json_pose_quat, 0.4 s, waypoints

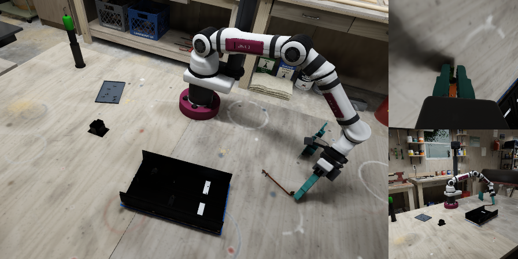R 272 432 779, 49 -28 -82, 71 -41 57, 9. Camera 760 214 1432, -67 -20 -72, -36 93 8
{"arm": {"position": [0.272, 0.432, 0.779], "rotation": [0.256, 0.827, 0.477, 0.149], "gripper": 0.009}}

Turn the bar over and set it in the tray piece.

{"arm": {"position": [0.265, 0.428, 0.802], "rotation": [0.230, 0.837, 0.486, 0.107], "gripper": 0.028}}
